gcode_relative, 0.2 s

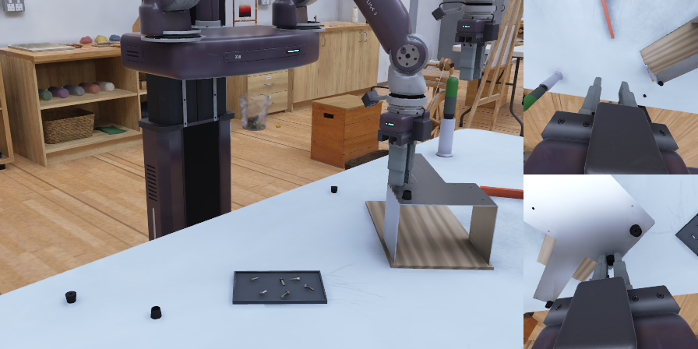R 494 -8 898, 0 0 -100, 1 -100 0, 14. L 429 375 1041, 1 0 -100, 1 -100 0, 34. Base. Camera 1001 -878 1231, -67 67 -32, 71 71 1

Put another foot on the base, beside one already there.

T1 G91 G1 X0.6 Y0.5 Z-2.4 A0.0 B0.0 C0.0 S0.0
